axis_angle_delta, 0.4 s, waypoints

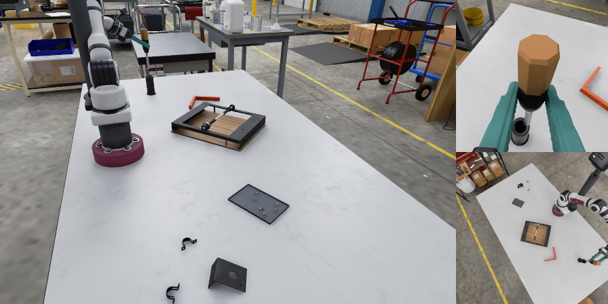R 181 567 249, 80 19 -57, 24 -97 1, 30. Camera 53 -998 575, 29 81 -52, 94 -33 1

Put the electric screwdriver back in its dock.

position: -0.1 0.6 -1.4; rotation: 0.82 -0.17 0.54 0.6; gripper: 0.0
